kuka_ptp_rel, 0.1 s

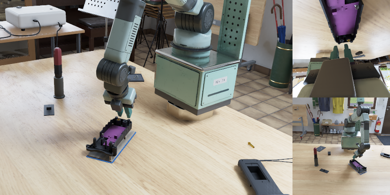R joints -17 53 -3 106 -10 52 -12, 347 20 852, -45 -30 -84, 57 -82 -1, 21. Camera 1019 914 1405, -59 -70 -40, -78 63 6

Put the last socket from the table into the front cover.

PTP_REL {A1 -2.45, A2 -2.37, A3 0.81, A4 2.97, A5 -0.26, A6 -2.42, A7 1.27}
